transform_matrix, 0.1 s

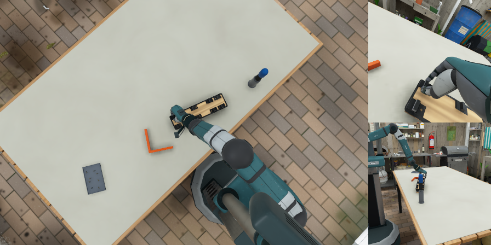R 34 600 61, -25 9 -96, 34 94 0, 7, tips 16 31 124, 16 60 126, 7 45 63. Base. Camera -56 440 1386, 8 8 -99, 72 -70 1
matrix: -0.906 0.340 -0.253 0.034 0.327 0.940 0.092 0.600 0.270 0.000 -0.963 0.061; gripper: 0.007; thumb: 0.016 0.031 0.124; index: 0.016 0.060 0.126; middle: 0.007 0.045 0.063
base: 0.000 0.000 0.000

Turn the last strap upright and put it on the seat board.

matrix: -0.906 0.340 -0.253 0.034 0.328 0.940 0.092 0.600 0.270 0.000 -0.963 0.062; gripper: 0.011; thumb: 0.016 0.029 0.124; index: 0.016 0.063 0.126
